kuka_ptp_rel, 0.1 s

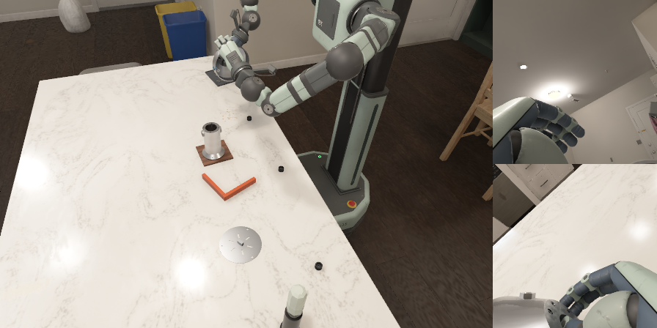R joints 111 37 59 127 29 41 64, 511 -26 1020, 41 87 -28, 65 -49 -57, 6, tips 12 32 103, 19 50 104, 5 51 104, -9 36 47. L joints 101 44 39 90 -67 -29 -46, 508 82 1126, -6 -95 -30, -40 30 -86, 34, tips 13 -16 105, 17 -62 105, 3 -62 105, -10 -63 102. Torso joints 756. Base. Camera 752 1074 1613, -21 -68 -70, -96 29 -1

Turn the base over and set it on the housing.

R: PTP_REL {A1 -0.48, A2 1.00, A3 0.03, A4 0.64, A5 -1.80, A6 0.35, A7 -0.74}
R: GRIP(0.0)
L: PTP_REL {A1 -0.06, A2 -0.96, A3 0.01, A4 0.44, A5 0.33, A6 1.08, A7 -0.81}
L: GRIP(33.7)
